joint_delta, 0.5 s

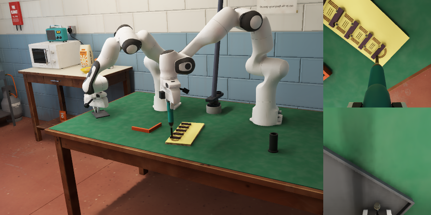R joints 1 44 -49 133 68 35 76, 327 -758 16, 0 0 -100, 3 -100 0, 2. L joints 16 18 22 116 -9 47 6, 537 0 206, 1 0 -100, 60 80 0, 34. Camera 1935 900 729, -79 -54 -30, -54 84 -7

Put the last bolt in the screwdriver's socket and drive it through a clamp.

R610419417563417509573498 L500500500500500500500467
